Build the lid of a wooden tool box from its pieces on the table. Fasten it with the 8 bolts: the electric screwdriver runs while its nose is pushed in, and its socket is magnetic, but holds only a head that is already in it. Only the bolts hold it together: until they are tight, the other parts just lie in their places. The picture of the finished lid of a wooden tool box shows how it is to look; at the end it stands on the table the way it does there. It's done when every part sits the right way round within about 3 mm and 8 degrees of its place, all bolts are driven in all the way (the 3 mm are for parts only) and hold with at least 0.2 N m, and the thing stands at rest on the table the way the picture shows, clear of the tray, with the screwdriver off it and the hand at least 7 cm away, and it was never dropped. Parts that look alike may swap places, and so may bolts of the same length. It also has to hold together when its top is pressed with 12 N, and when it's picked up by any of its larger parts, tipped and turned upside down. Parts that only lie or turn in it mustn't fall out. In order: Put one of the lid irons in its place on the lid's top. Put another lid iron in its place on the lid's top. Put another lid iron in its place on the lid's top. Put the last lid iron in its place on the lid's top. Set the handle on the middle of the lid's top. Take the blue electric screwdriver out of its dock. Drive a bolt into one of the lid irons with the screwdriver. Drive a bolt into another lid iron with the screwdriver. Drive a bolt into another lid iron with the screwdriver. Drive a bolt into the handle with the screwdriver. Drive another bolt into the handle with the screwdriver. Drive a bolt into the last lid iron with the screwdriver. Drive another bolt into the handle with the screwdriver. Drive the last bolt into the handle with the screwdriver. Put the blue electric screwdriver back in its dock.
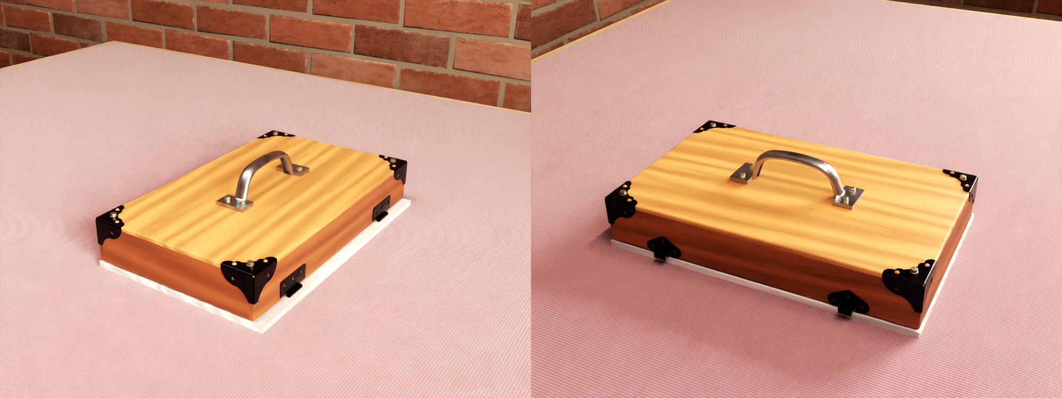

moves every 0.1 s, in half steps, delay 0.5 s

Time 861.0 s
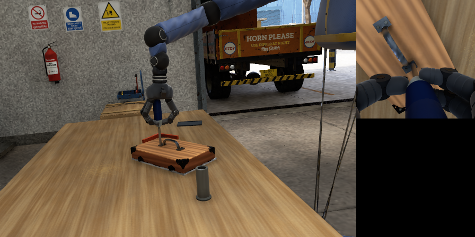C513 R474580566491600498403491479015t500481657i515513659m485522661e542464651

hold
hold
R501504498
hold
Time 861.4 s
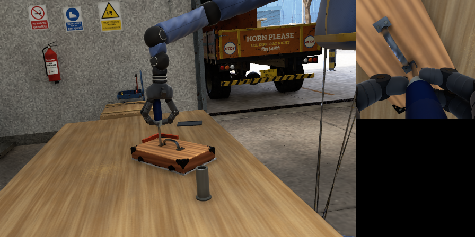C513 R474580566491600498403491479015t500481657i515513659m485522661e542464651

hold
hold
hold
hold
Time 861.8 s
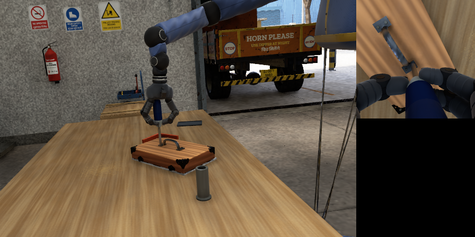C513 R474580566491600498403491479015t500481657i515513659m485522661e542464651

hold
hold
hold
hold
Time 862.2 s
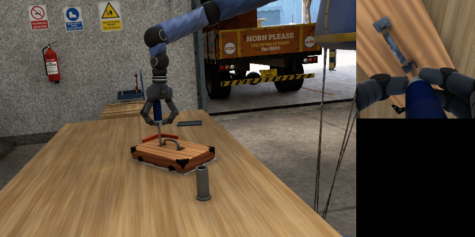C513 R474580566491600498403491479015t500481657i515513659m485522661e542464651

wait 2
R504502499
R504498499
R502494500498500500500
R502494501496500501500
R502494510487500499500
R502494518477500499500e527514562
R502496526469500499500
R502498528463500500500
